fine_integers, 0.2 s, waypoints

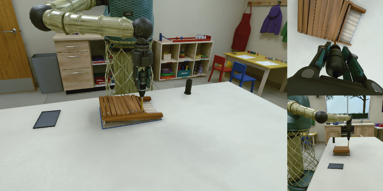R 729 59 214, -1 1 -100, -21 98 1, 35. Base. Camera 1463 4 517, -89 8 -45, 8 100 2
72904,5922,21407,3264,-31187,-223,3499,0,0,0

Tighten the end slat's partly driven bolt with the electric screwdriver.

72841,6001,21289,3272,-31222,-155,2515,-1,0,-3
